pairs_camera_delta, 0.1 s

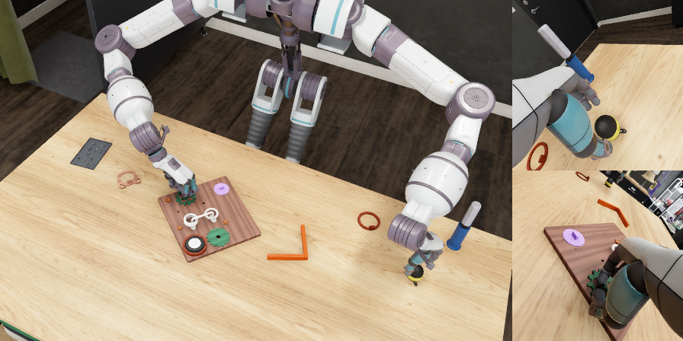R -259 79 1798, -3 71 71, 85 39 -36, 0, tips 25 43 133, 27 73 135, 9 56 79. L 506 290 1577, -5 69 72, -82 38 -42, 72, tips 21 -12 153, 30 -104 155, 6 -105 154. Base. Camera 2149, 5 -69 -72

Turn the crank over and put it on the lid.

R: grip=+2 thumb thumb_x=+0 thumb_y=-2 thumb_z=+0 index index_x=-1 index_y=+1 index_z=+0 middle middle_x=+0 middle_y=+0 middle_z=+0 | L: position x=+0 y=+0 z=+0 grip=+1 thumb thumb_x=+0 thumb_y=+0 thumb_z=+0 index index_x=+0 index_y=+0 index_z=+0 middle middle_x=+0 middle_y=+0 middle_z=+0 | base forward=+0 left=+0 turn_left=+0.0
